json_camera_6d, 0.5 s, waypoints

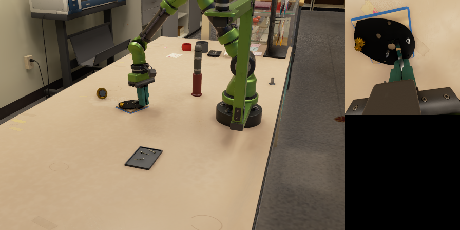R -114 -52 1443, 8 93 35, 69 -30 66, 7. Camera 576, 0 -91 -41
{"arm": {"position": [-0.114, -0.052, 1.443], "rotation": [-0.717, -0.187, 0.672, 0.693, -0.302, 0.655], "gripper": 0.007}}

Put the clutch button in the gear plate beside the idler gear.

{"arm": {"position": [-0.114, -0.050, 1.444], "rotation": [-0.716, -0.183, 0.673, 0.692, -0.304, 0.654], "gripper": 0.022}}
